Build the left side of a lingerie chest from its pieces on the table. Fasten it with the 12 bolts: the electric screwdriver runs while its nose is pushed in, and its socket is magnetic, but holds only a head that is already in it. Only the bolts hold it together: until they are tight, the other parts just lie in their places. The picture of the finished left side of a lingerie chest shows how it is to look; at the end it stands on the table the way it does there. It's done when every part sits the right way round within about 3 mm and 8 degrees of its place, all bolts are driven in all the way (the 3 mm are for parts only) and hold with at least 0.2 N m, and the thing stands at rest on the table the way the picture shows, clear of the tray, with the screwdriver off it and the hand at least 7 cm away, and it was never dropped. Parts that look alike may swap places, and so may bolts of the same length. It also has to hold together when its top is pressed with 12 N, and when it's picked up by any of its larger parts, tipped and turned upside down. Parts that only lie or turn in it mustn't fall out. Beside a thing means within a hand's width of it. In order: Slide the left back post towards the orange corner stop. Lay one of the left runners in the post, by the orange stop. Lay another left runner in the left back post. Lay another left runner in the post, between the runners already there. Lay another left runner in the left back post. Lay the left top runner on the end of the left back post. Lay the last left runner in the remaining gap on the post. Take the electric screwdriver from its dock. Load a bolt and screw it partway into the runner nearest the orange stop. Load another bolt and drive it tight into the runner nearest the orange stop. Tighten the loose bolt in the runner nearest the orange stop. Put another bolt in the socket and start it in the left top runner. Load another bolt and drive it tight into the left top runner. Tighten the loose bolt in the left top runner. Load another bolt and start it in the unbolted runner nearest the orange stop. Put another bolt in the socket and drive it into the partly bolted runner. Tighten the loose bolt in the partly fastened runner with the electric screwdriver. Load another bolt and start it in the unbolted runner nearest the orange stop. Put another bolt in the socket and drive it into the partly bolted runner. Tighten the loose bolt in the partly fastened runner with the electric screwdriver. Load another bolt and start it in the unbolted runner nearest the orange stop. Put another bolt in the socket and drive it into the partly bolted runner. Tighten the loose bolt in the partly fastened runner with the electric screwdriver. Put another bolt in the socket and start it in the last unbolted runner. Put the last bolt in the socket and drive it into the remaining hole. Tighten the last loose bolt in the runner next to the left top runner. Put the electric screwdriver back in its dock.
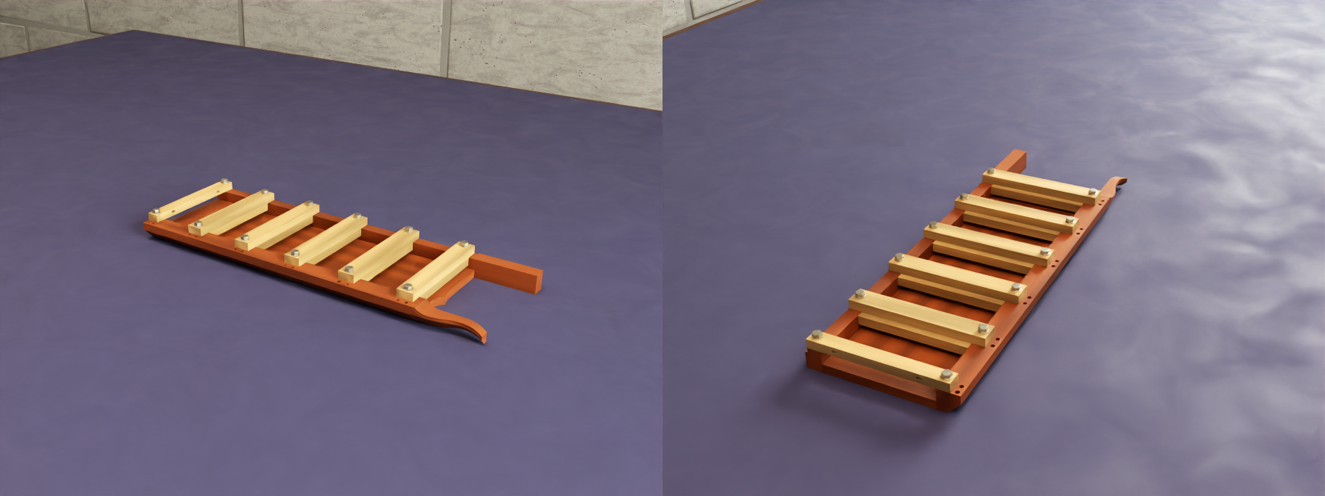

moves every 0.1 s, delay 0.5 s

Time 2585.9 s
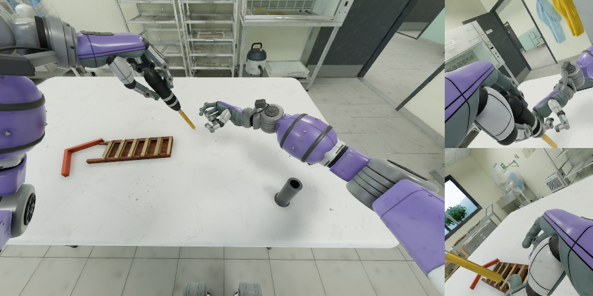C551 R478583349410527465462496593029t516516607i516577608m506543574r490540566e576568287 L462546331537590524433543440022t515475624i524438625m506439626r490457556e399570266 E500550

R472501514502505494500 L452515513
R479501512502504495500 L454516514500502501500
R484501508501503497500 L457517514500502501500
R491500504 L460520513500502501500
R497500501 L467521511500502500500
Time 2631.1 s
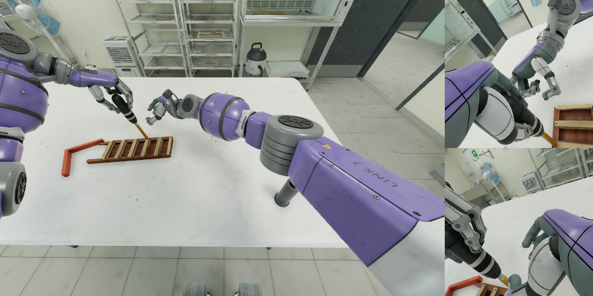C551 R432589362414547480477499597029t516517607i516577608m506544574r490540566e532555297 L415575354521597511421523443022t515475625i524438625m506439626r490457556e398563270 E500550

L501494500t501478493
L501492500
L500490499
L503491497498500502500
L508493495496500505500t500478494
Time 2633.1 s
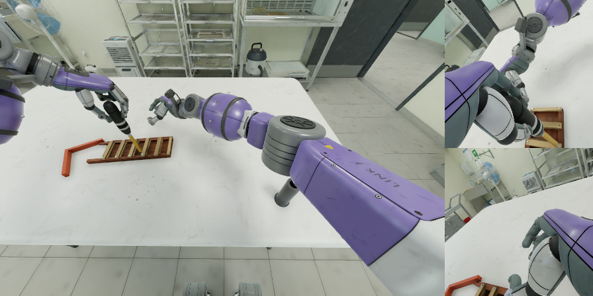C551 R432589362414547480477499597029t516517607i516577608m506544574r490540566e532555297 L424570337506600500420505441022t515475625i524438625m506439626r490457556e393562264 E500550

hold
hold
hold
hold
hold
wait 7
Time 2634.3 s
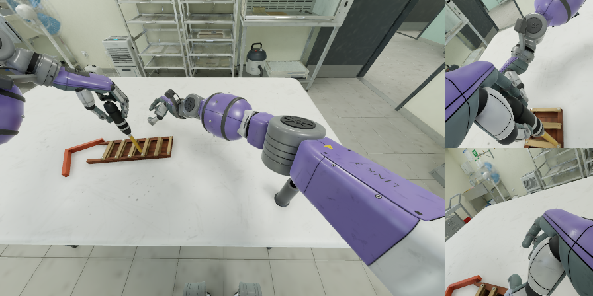C551 R432589362414547480477499597029t516517607i516577608m506544574r490540566e532555297 L424570337506600500419505441022t515475625i524438625m506439626r490457556e393562264 E500550

hold
hold
hold
hold
hold
hold
Lt501478494
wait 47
R502499498500499500500 L499499500
R510498493500496500500 L493499500499498497500
R518498489500493500500 L487499500498496494500
R524498487500490499500 L481500500498493490500
R525498486500488499500 L478499500499492488500
R524498486500487499500e523504501 L476500500498491487500
R521498486500489499500 L478501500498491487500
R518496489500491499500 L481502501498492488500
R514496492500494499500 L485502501499493489500
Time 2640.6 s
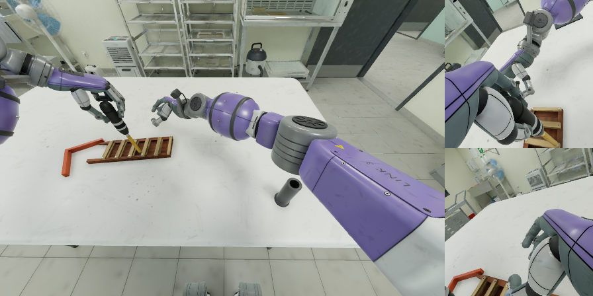C551 R438588358416547473469499595029t516516607i516577608m506544574r490540566e541557298 L420570337514599499423510437022t515475625i524438625m506439626r490457556e392563263 E500550

R508498495 L489505500499493491500
L493508499499495493500
L497509499499497496500
L499509500
L500506499t501478493i499509497
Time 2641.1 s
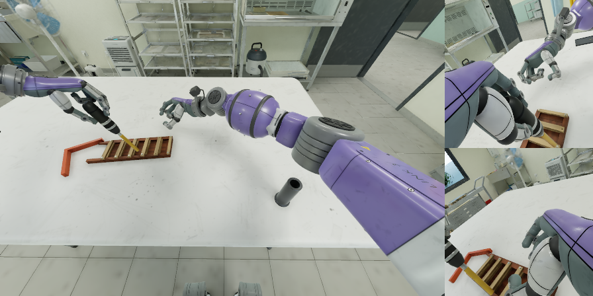C551 R448586351423549459453500588029t516516607i516577608m506544574r490540566e551557298 L410570338536593500437524426022t515475625i524438625m506439626r490457556e390564258 E500550

hold
R500500500500499500500
hold
hold
hold
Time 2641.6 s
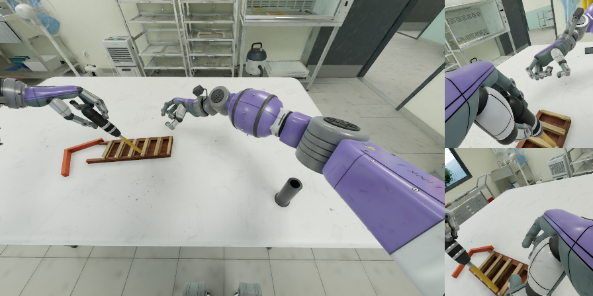C551 R449586351423549459453500588029t516516607i516577608m506544574r490540566e552557298 L409574337542591501443527422022t515475625i524438625m506439626r490457556e391567256 E500550

Lt501478494
hold
hold
L500499500500500499500
hold
hold
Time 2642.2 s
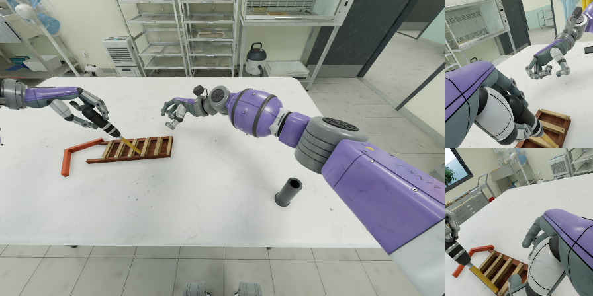C551 R449586351424549458452500588029t516516607i516577608m506544574r490540566e551557298 L409574337542591501443527422021t515475624i525438625m506439626r490457556e390567255 E500550

Lt502478493
hold
hold
Lt502478494
Li498509497
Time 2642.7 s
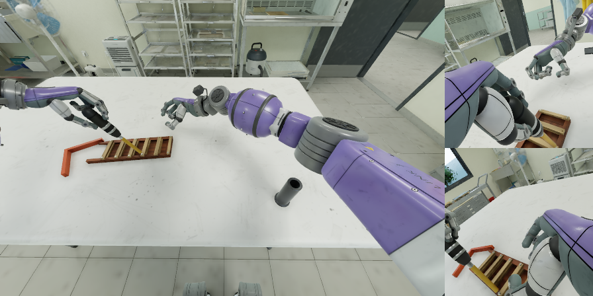C551 R449586351424549458452500588029t516516607i516577608m506544574r490540566e551557298 L409574337543590501443528422022t515475624i525438625m506439626r490457556e391567256 E500550

hold
hold
Lt503478494
hold
hold
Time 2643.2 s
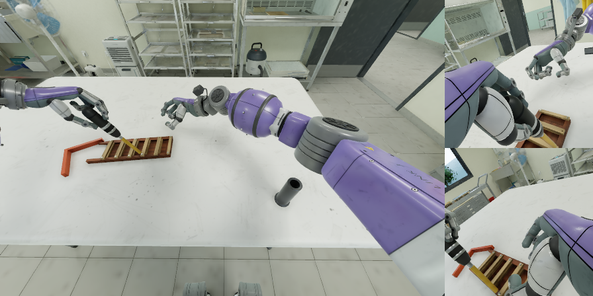C551 R449586351424549458452500588029t516516607i516577608m506544574r490540566e551557298 L409574337543590501443528422022t515475624i525438625m506439626r490457556e391567256 E500550

hold
hold
hold
hold
hold
hold
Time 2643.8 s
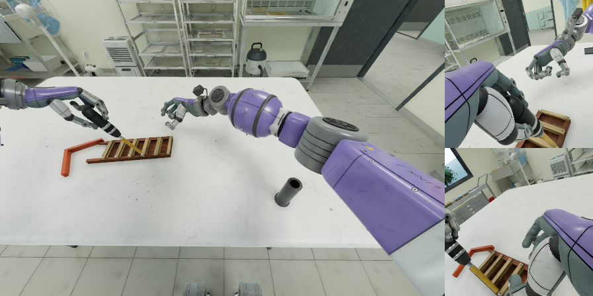C551 R449586351424549458452500588029t516516607i516577608m506544574r490540566e551557298 L409574337543590501443528422022t516475624i524438625m506439626r490457556e391567256 E500550

hold
hold
Lt501478494
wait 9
Li498509497
L500500500
L500501500
L500502499
L500502499
L500502499
L500502499
L500503499
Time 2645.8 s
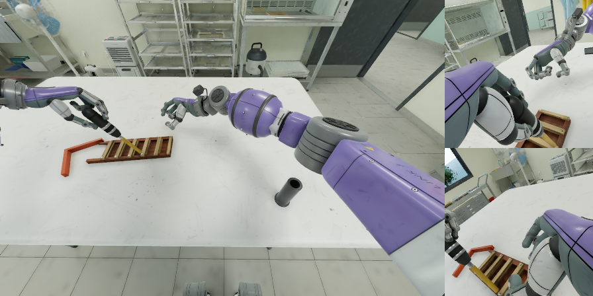C551 R449586351424549458452500588029t516516607i516577608m506544574r490540566e551557298 L409574337543590501443528423022t515475625i524438625m506439626r490457556e391567256 E500550

L501502500
L501502500
L501500500
L501500500
hold
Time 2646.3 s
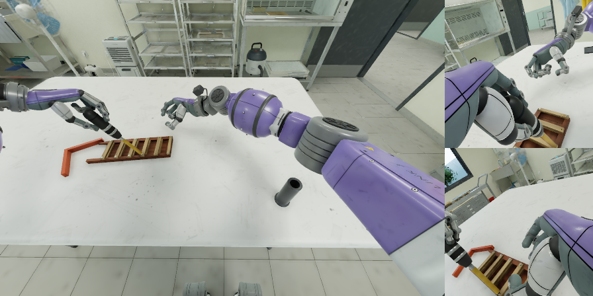C551 R449586351424549458452500588029t516516607i516577608m506544574r490540566e551557298 L409575337543590501443528423022t515475625i524438625m506439626r490457556e391568255 E500550

L501500500
hold
hold
hold
hold
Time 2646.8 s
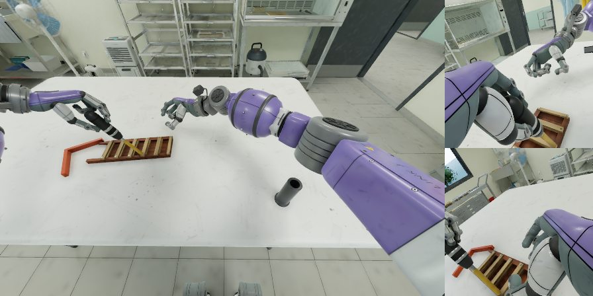C551 R449586351424549458452500588029t516516607i516577608m506544574r490540566e551557298 L409576337543590501443528423022t515475625i524438625m506439626r490457556e391569255 E500550

hold
hold
hold
hold
hold
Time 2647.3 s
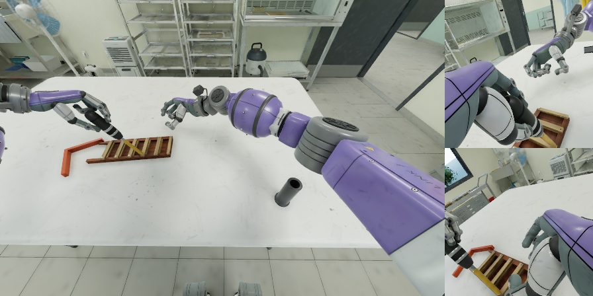C551 R449586351424549458452500588029t516516607i516577608m506544574r490540566e551557298 L409576337543590501443528423022t515475625i524438625m506439626r490457556e391569255 E500550

hold
hold
hold
hold
hold
